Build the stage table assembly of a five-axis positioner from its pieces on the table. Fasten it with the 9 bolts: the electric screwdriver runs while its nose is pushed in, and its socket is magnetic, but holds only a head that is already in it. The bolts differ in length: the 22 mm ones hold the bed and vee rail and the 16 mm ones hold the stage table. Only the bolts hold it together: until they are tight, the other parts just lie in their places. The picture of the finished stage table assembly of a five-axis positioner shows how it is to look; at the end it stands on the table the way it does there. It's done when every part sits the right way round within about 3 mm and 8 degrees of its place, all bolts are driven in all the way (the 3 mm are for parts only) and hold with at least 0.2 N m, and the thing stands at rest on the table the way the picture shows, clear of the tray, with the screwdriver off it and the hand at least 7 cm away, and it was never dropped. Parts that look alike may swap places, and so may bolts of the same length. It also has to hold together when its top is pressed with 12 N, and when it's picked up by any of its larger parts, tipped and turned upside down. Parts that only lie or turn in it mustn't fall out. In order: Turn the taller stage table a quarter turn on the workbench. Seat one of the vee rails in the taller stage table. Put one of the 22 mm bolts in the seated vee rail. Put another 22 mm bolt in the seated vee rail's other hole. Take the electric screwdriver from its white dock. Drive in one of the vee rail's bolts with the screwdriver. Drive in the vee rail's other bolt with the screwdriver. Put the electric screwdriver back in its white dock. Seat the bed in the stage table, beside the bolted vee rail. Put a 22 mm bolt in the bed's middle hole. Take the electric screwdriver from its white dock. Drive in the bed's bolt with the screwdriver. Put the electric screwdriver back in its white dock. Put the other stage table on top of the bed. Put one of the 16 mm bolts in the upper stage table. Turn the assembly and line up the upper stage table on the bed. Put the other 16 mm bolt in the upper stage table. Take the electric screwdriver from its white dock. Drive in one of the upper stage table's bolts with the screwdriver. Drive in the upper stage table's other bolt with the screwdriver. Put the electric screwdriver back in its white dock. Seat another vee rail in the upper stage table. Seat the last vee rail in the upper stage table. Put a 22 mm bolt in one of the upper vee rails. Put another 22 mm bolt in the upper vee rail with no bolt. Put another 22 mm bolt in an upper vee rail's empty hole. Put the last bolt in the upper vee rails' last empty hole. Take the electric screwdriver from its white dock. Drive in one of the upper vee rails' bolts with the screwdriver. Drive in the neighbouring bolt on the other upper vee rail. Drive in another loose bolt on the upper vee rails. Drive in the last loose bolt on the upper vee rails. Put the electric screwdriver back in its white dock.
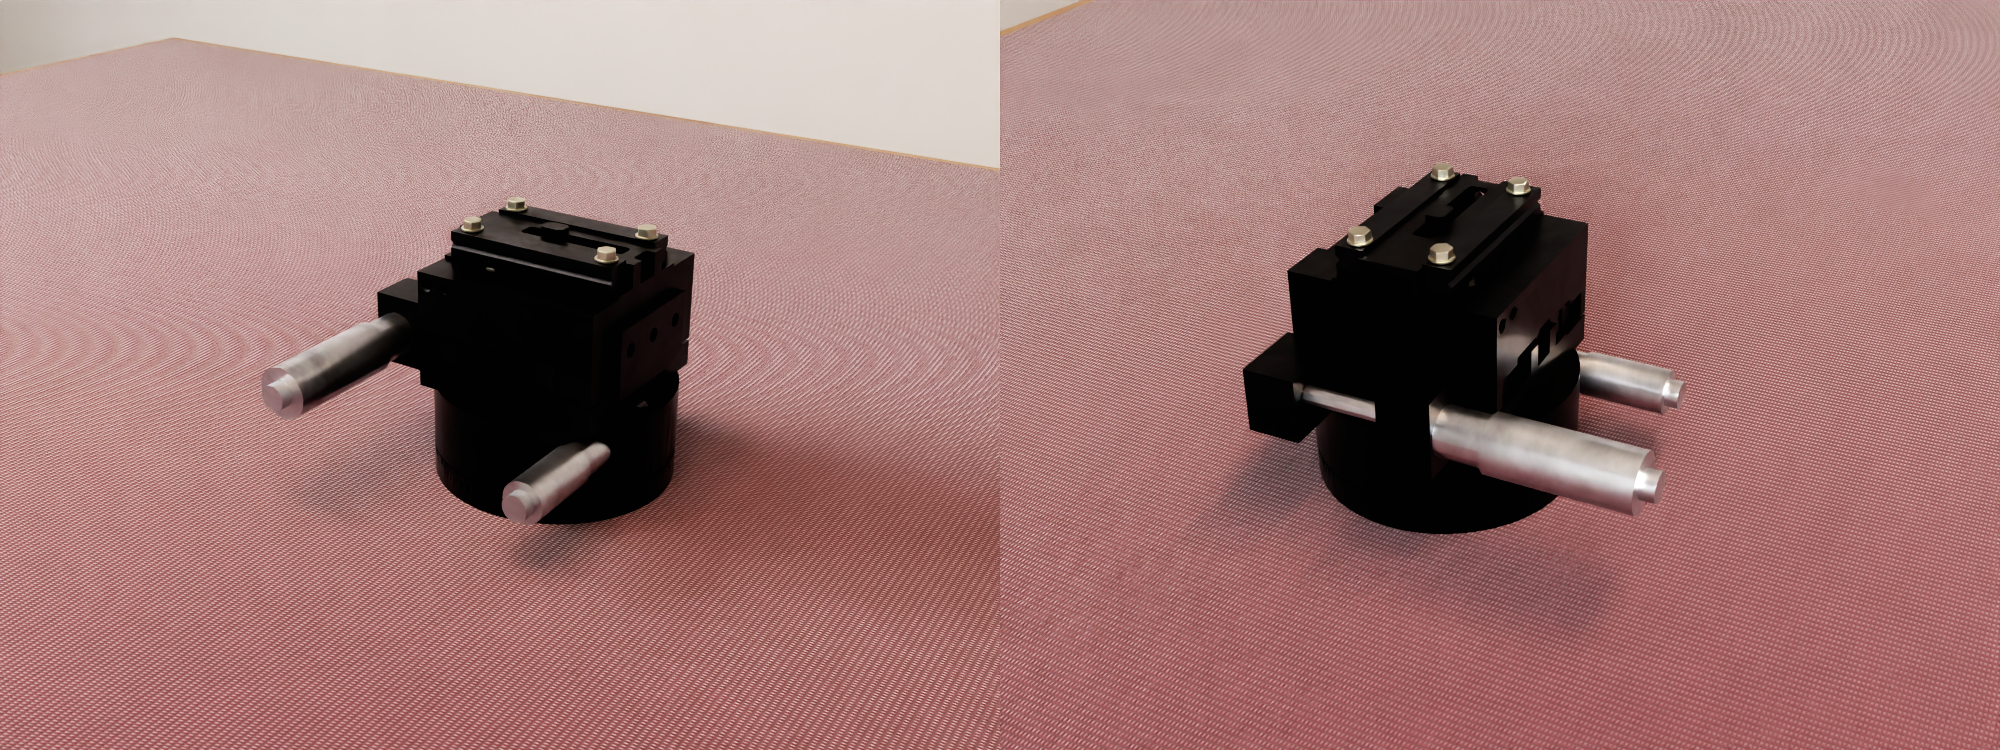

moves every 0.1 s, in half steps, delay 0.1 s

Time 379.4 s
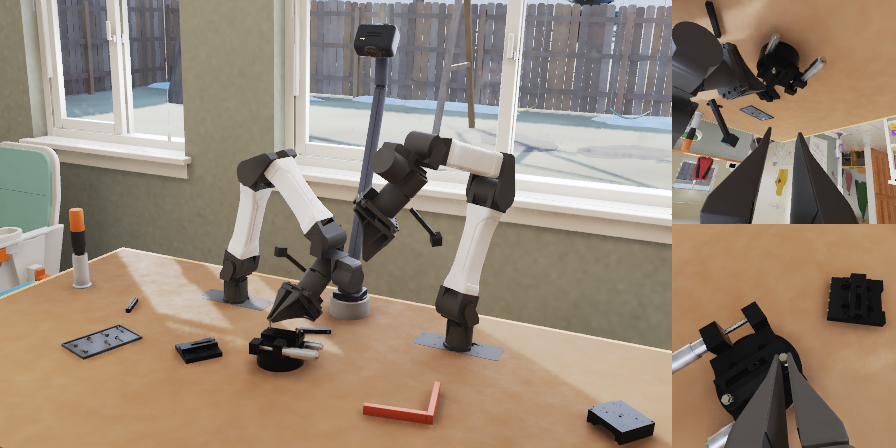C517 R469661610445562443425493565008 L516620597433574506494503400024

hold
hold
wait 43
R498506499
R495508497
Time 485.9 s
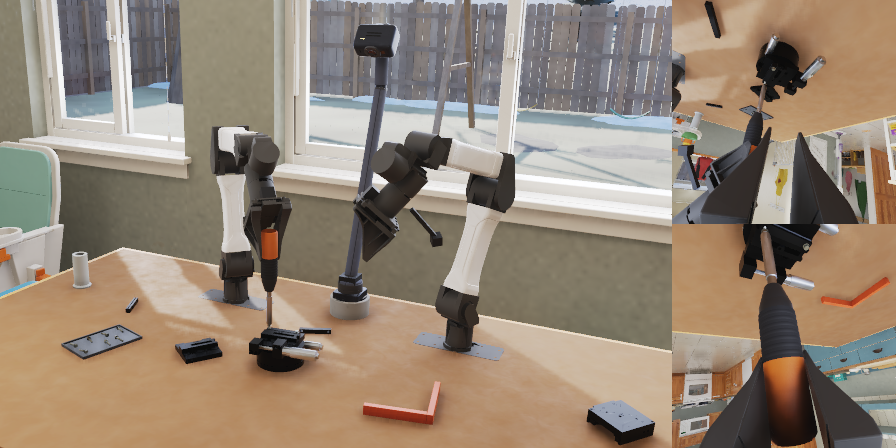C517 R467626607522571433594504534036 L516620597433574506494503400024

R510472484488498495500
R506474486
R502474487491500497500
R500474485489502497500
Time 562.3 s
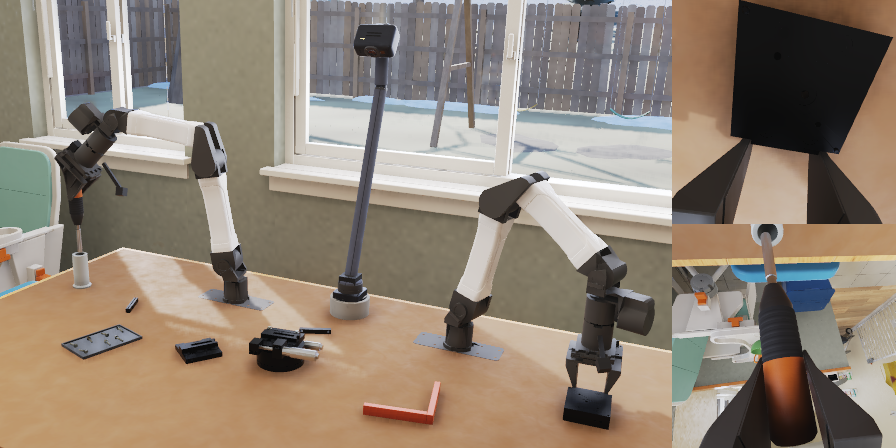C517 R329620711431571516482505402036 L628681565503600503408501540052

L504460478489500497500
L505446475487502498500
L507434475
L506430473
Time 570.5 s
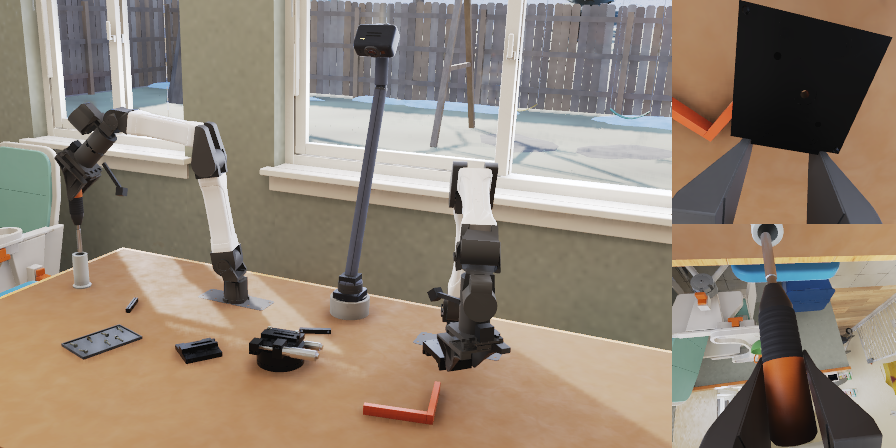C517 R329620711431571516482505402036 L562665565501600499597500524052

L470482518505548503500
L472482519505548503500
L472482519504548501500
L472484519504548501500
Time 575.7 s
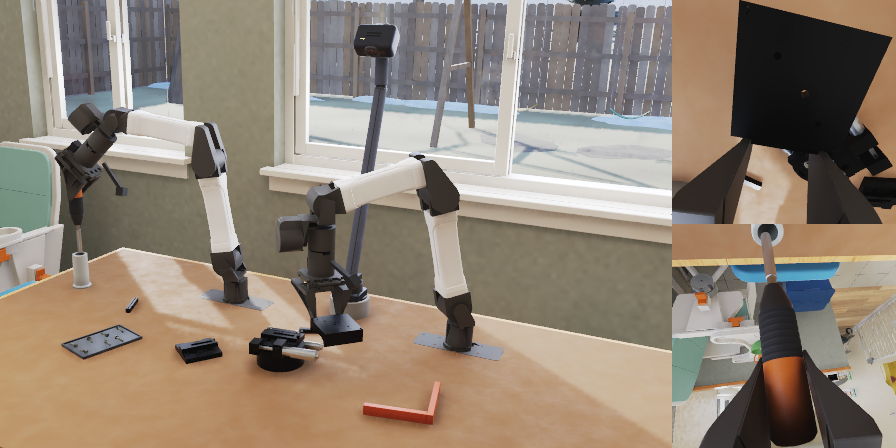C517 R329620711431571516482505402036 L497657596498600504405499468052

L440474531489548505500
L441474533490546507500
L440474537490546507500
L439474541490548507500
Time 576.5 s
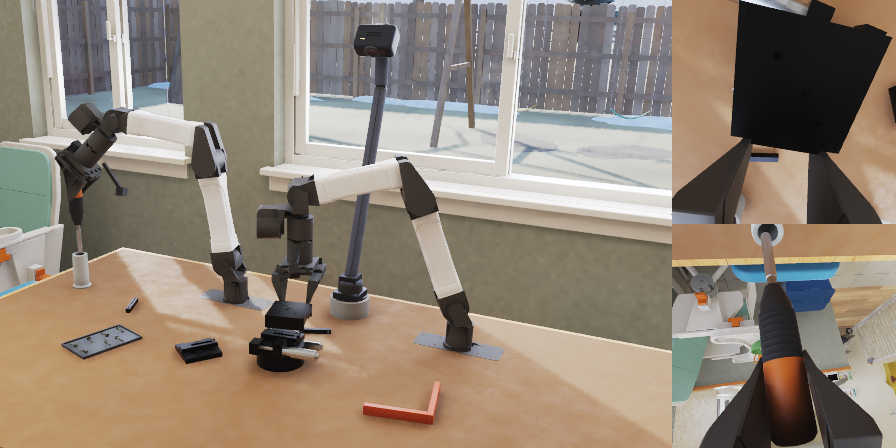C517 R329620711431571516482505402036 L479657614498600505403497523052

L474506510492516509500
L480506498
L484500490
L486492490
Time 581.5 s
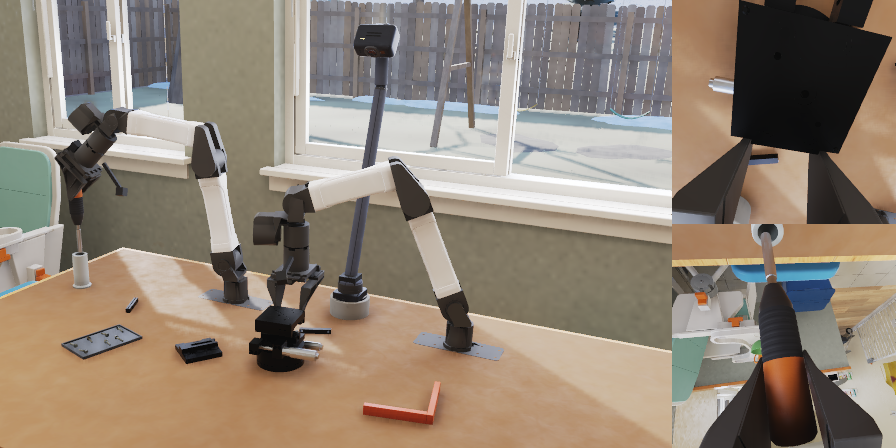C517 R329620711431571516482505402036 L476662618499600505405497532052

L488494481
L488496481
L486498481491498511500
L487498483
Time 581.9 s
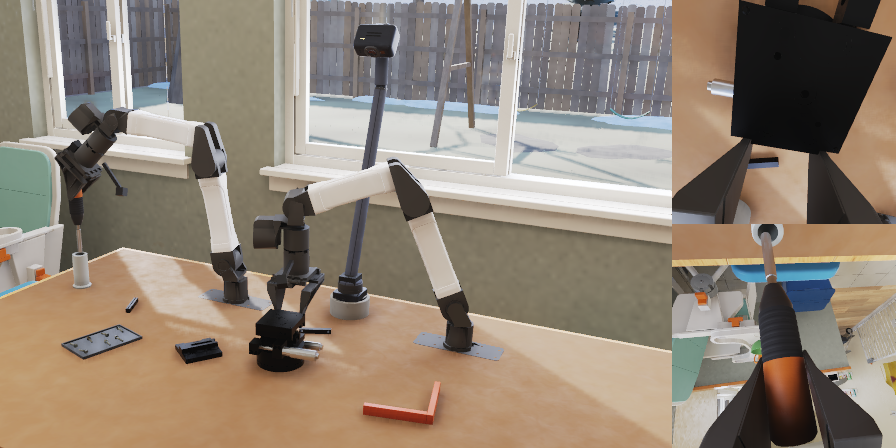C517 R329620711431571516482505402036 L477664617499600505405497532052

hold
L487482483
hold
hold
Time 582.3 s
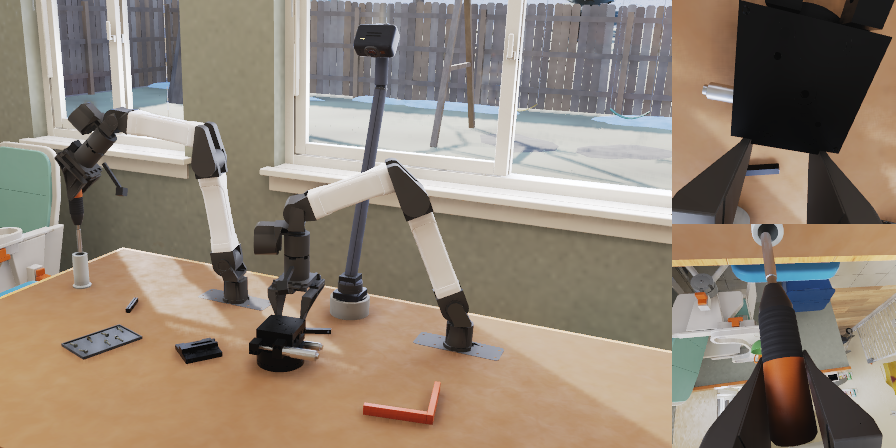C517 R329620711431571516482505402036 L477667617499600505405497531052

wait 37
L485476484
L484478482
L484480482
L484482482490498509500
L484482482
L484484482
L482486482
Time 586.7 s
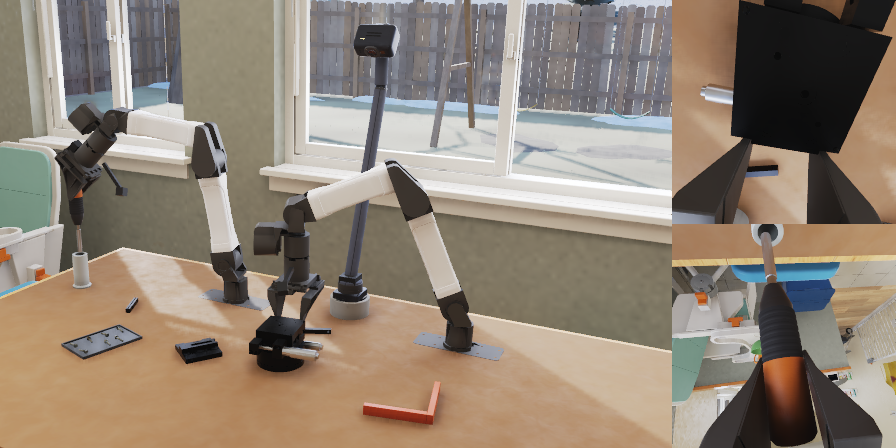C517 R329620711431571516482505402036 L477668616498600505405497531052

hold
L484486482492498509500
hold
hold
hold
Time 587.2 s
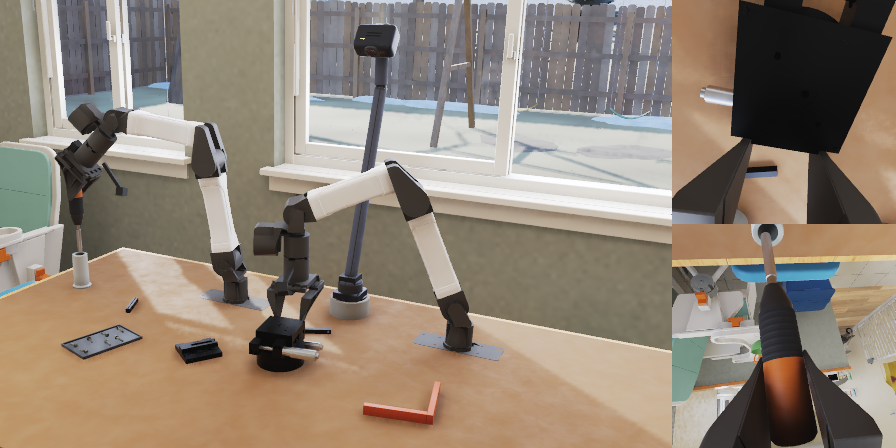C517 R329620711431571516482505402036 L476668616498600505405497531052

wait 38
L483482484
L481478485
L479474486
L478476484
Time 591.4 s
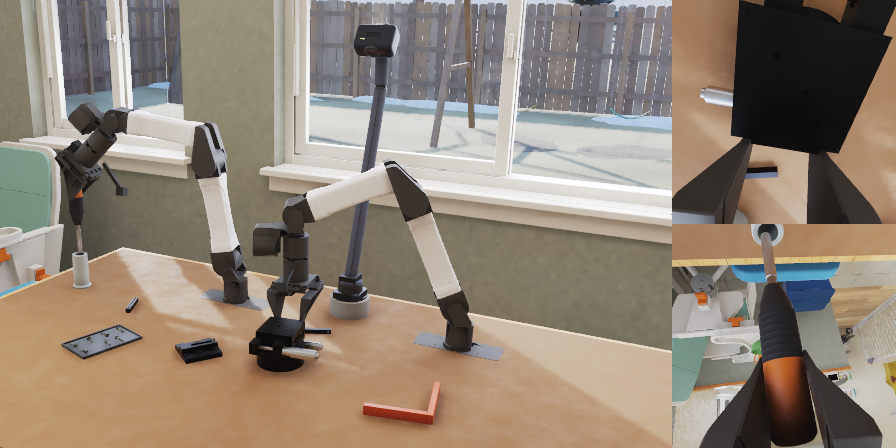C517 R329620711431571516482505402036 L476668616499600505405497531052

hold
hold
hold
L478476484
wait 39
L481478485
L484484488494500508500
L489490491495500506500
L493496496497500503500
L494500495499498502514
L494500494499498502512
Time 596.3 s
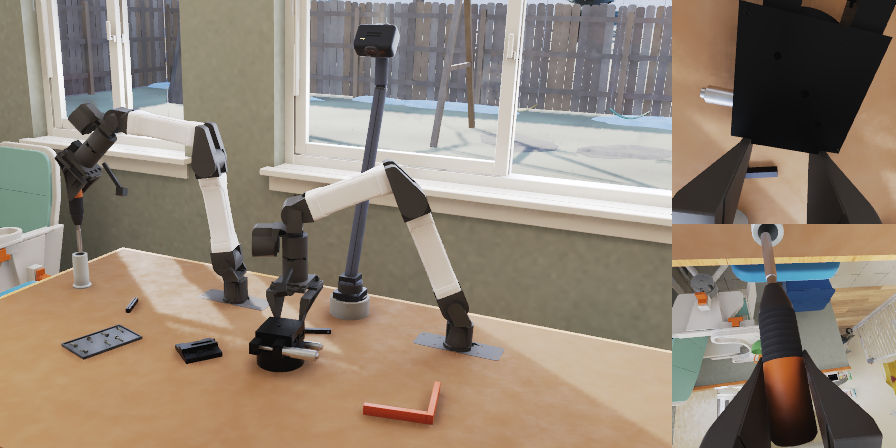C517 R329620711431571516482505402036 L476668617500600505405498531052

hold
L495500497498500501500
L497498497
L500494500
L501486504500500500500
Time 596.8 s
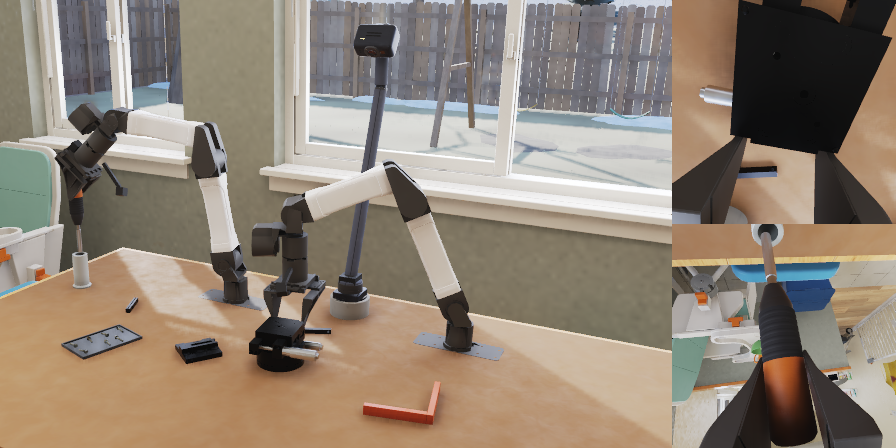C517 R329620711431571516482505402036 L476668617500600506405498531064

L501472504
L499460504
L499452504
L499450502
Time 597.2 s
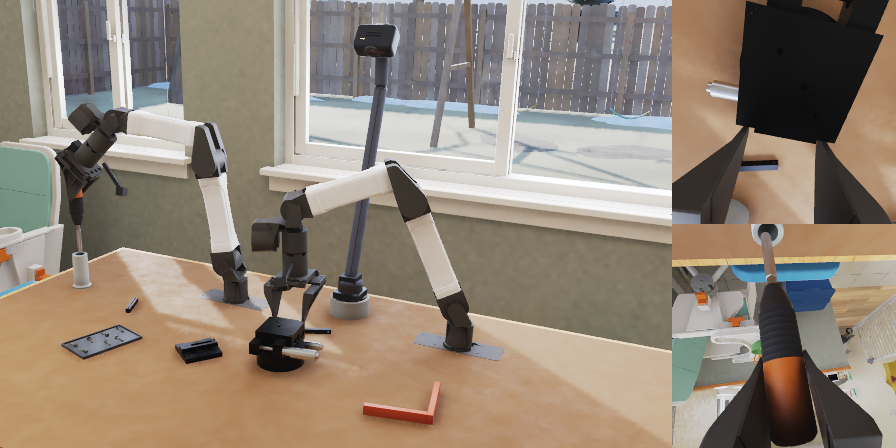C517 R329620711431571516482505402036 L477664617501600506405499531064

L501454502
L502464499
L502476499
hold
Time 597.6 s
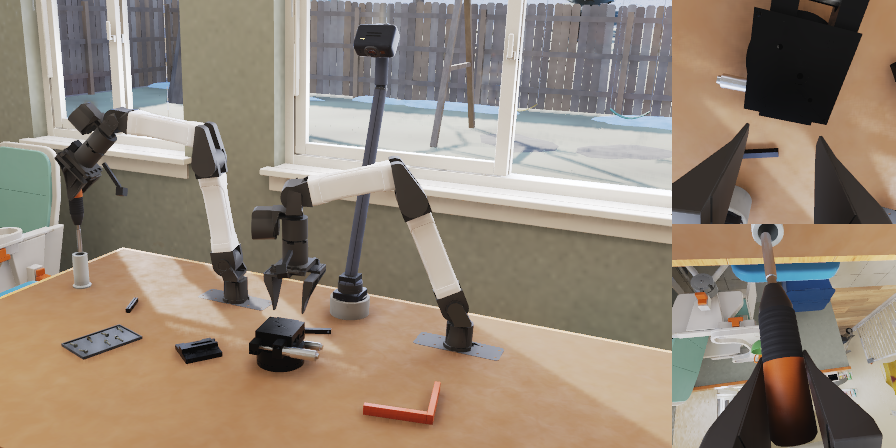C517 R329620711431571516482505402036 L477658617500600506405499531064

L499492502
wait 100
R480452502
R479462500
R479476500
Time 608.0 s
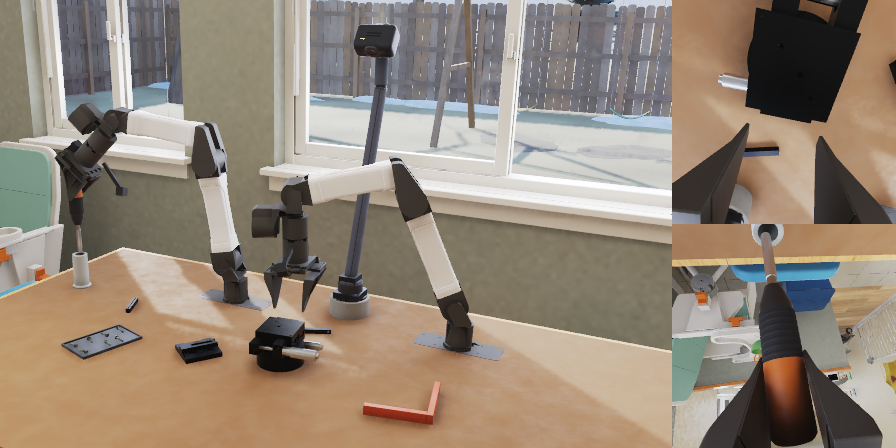C517 R329620711431570516482505402036 L477657617500600506405499531064

R480488498504498520500
R480494496
R479496498
R479498500
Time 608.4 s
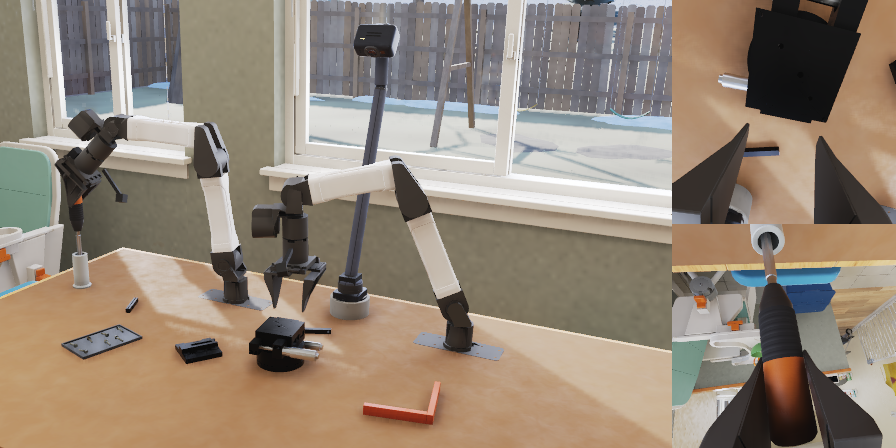C517 R329625711431571516483505402036 L477657617500600506405499531064

R479500500
R479502500
R477500501
R475494499
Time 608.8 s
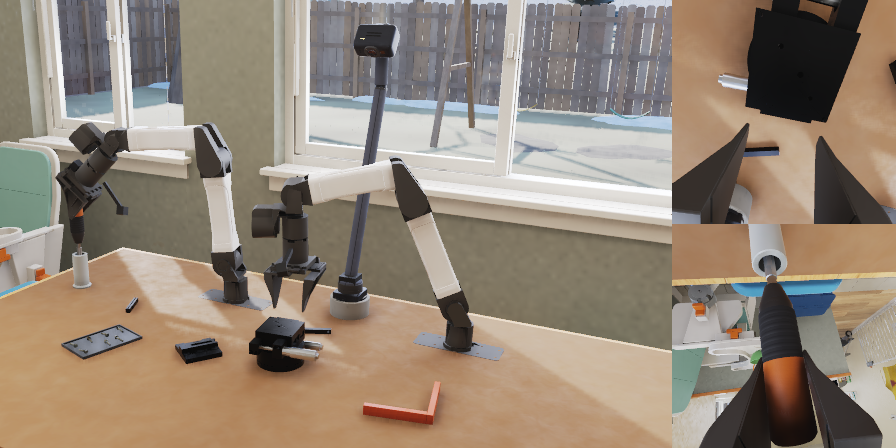C517 R329634710431570516483506402036 L477657617500600506405499531064

R475486499
R475478499503498522500
R473474502
R473470502
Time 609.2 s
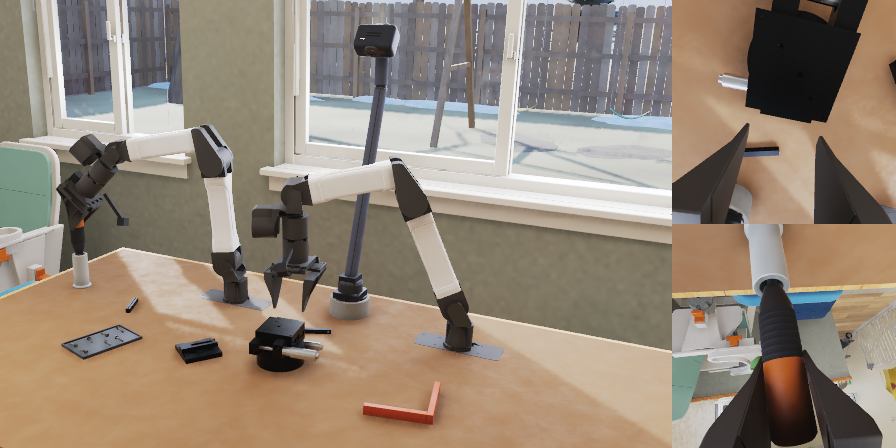C517 R329641710431571516483506402036 L477657617500600506405499531064

R473462500
hold
R473452502
hold
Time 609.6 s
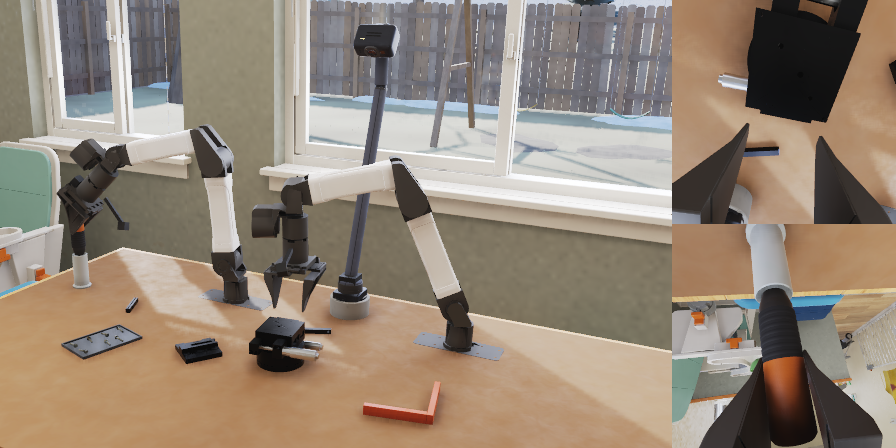C517 R329643711431571516483506402036 L477657617500600506405499531064

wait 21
R475456499502500520500
R481466500501500516500
R487478500499500511500
R493488496500498506500
R498496492499498502526
R499498496
hold
hold
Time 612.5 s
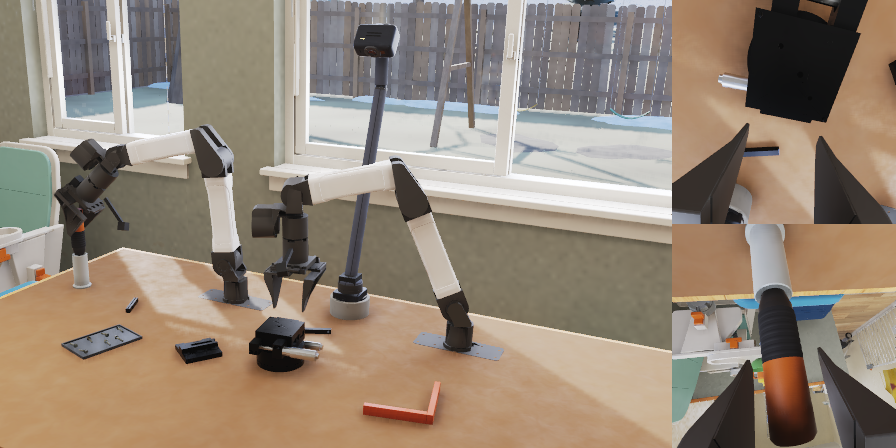C517 R329643710431571516484506402062 L477657617500600506405499531064

hold
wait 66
R507490496 L506490492502494501500
R519478494 L512484478505484503500
R533468490500500500500 L519476465510472505500
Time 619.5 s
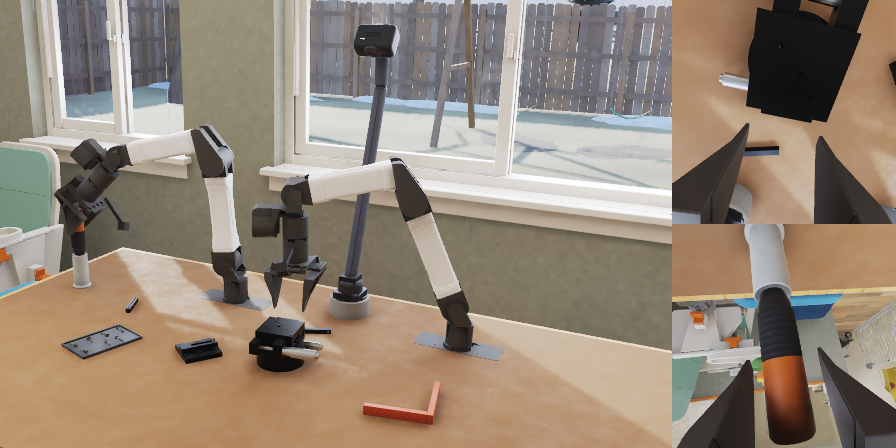C517 R329643710431570516483506402062 L477657617500600506404498529064

R541462490499500498497 L527472452512462507500
R548460492501498498507 L533472450514458506500
R550458485503496497466 L537472451516458505500
R554468473506486494500 L538472453516458505500
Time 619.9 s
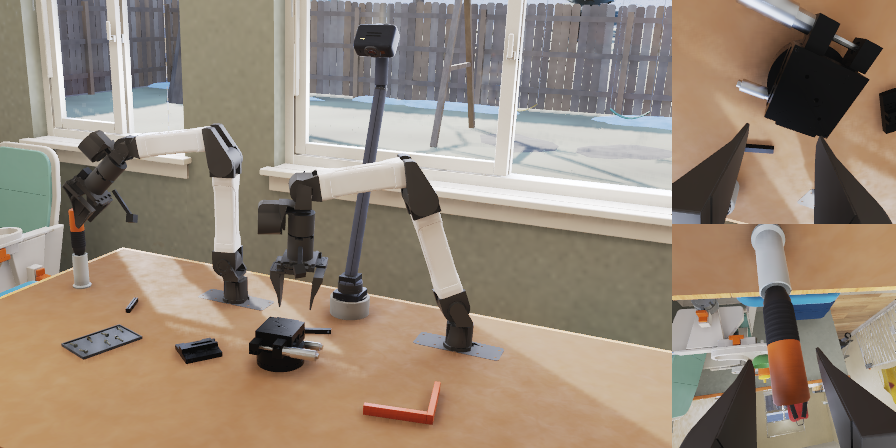C517 R336637709431571516484506401059 L481653609495599513401494508064

R556488458512474490461 L538474455517458507500
R557508447515466487500 L540474459517456507500
R556524445516462483500 L543472462517456507500
R549528447516460483500 L541472464517456507500
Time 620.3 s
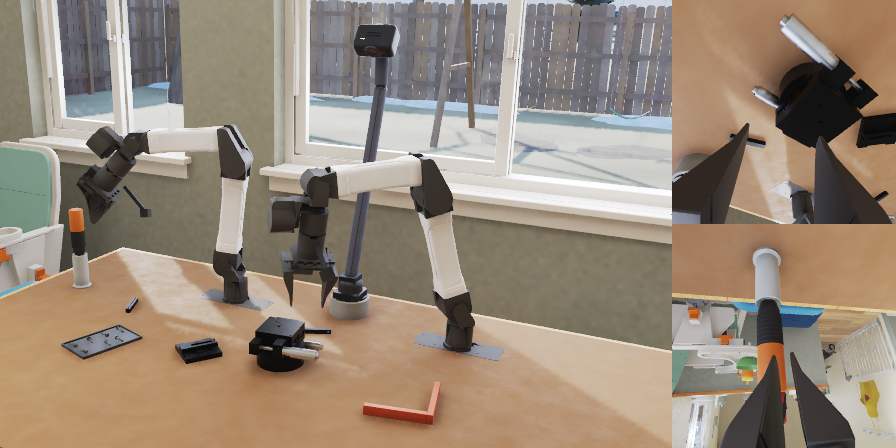C517 R345635702434574511499513401013 L488649601487597520402490482064

R537528451516460483500 L543474464517458507500
R527528452516460485500 L544474466517458507500
R519526452516460485500 L544472468517458507500
R515526452517458487500 L546472471517458509500
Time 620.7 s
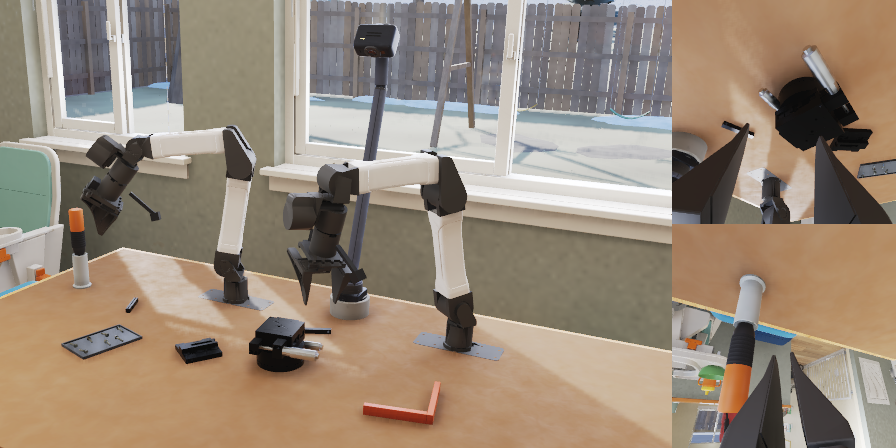C517 R351640693440580503524521405013 L495644594477594525410489457064

R513528452517458487500 L546472473517458509500
R513532452516458485500 L545472478517458509500
R511532453516458485500 L542472481517458509500
R511532455518458484500 L543470483518458511500
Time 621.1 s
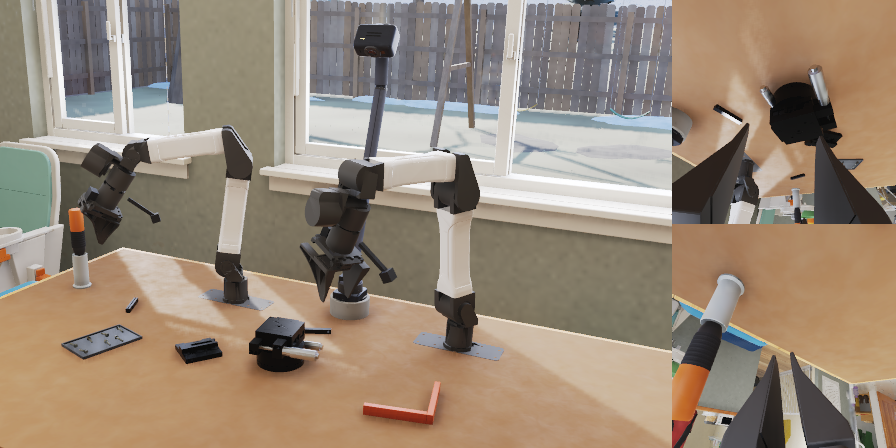C517 R352644685446584497547528416013 L502639590465590527425490435064

R514530456518458484500 L543470485518458511500
R516530455516458485500 L544470487518458511500
R516528455517458487500 L545470488520458511500
R516528455515458489500 L543470491518460511500
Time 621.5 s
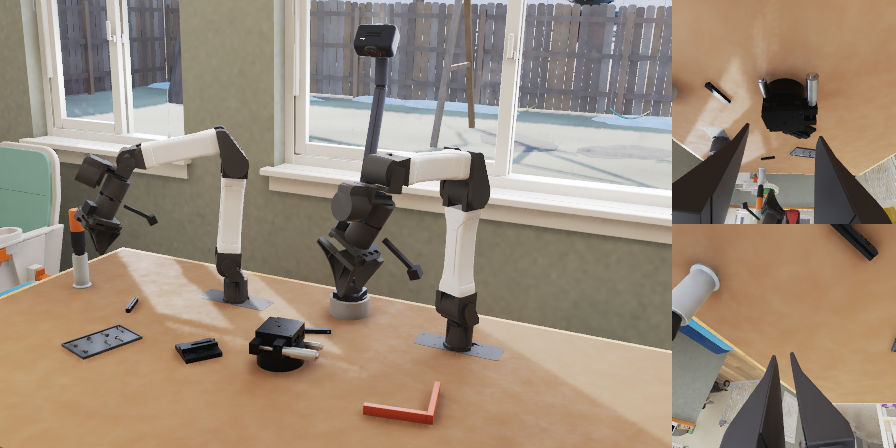C517 R354649678454589493568530434013 L509635586453585525444493418064

R516528455515456489500 L542472493518462511500
R518528457517456487500 L537476497516468510500
R519528459517456487500 L531480499513474509500
R521526458515458487500 L519486500508482506500
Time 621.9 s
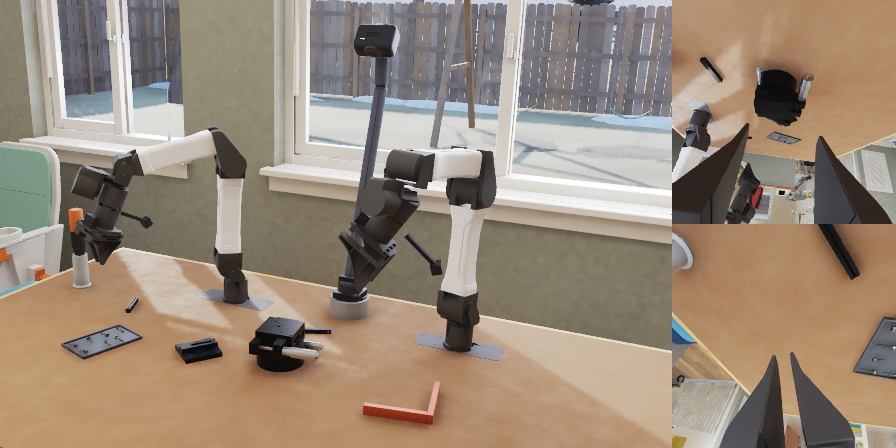C517 R357653670462592491584531456013 L516630585443579522463499407064

R521522458515458489500 L511492503
R521522458515456489500
R523522458515456489500
R523522459515456489500
